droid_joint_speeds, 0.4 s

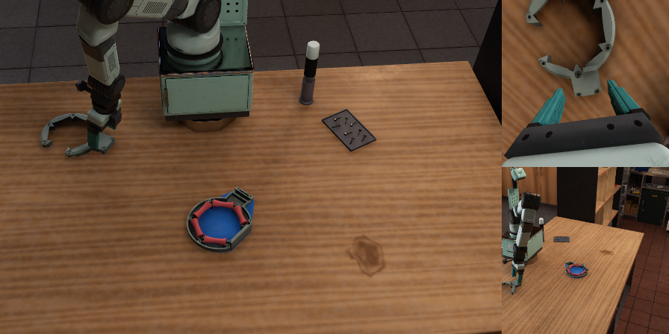R joints 38 51 -19 142 -14 -15 -93, 128 -301 52, -11 -17 -98, -84 55 0, 80. Camera 1486 -98 1429, -65 11 -75, 12 99 4

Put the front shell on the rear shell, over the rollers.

[0.01, 0.07, 0.00, -0.02, 0.00, -0.05, 0.00, 0.15]
